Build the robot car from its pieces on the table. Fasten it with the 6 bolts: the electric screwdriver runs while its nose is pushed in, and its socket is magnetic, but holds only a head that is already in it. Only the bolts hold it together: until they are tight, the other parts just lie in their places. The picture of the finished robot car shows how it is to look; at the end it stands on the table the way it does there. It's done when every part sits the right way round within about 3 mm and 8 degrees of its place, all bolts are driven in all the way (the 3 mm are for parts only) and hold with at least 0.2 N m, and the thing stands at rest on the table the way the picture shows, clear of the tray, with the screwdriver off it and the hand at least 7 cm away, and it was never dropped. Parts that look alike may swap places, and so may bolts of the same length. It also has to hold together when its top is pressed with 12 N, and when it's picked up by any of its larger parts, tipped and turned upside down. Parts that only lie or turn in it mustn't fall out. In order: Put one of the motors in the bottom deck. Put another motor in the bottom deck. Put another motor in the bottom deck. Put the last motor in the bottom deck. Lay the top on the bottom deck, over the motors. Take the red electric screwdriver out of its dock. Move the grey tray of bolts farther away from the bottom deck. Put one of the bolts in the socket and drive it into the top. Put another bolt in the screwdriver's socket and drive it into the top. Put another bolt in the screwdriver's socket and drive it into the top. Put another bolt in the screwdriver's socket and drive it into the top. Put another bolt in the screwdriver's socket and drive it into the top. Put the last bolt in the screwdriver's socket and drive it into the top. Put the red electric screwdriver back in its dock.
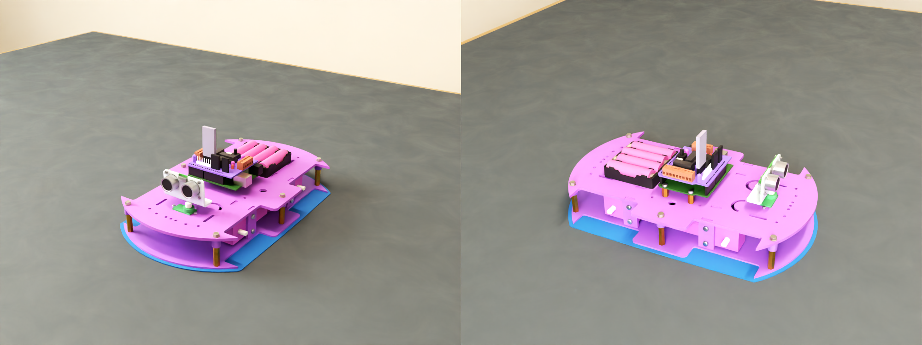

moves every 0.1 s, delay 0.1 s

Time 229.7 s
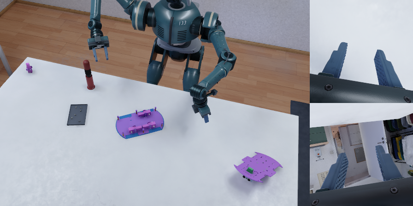C548 R432778586521543412597503525046e424720700 L566818520525596510533501406046e597773577

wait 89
R500499499
R501497497498499499500
R502494494496499498500e494506499
R502491491493498498500e492508497
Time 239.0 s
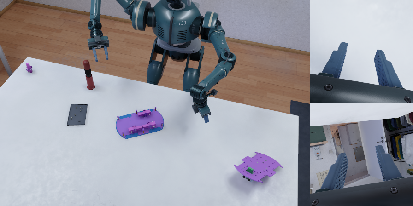C548 R432776585523540411597502526046e423722700 L566818520525596510533501406046e597773577

R502487488490498497500e489510496
R500483486488498496500e486514496
R496479485485500496500e484518496
R491476484483502495500e483522496
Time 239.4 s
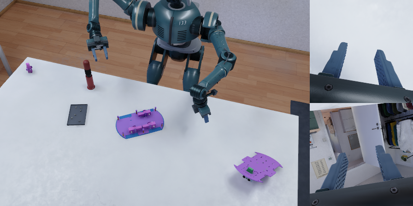C548 R432771580526526407596502528046e420725698 L566818520525596510533501406046e597773577

R484472484481504495500e482525497
R475470485479508495500e482528497
R464470488478513495500
R452473492479518495500e482533499
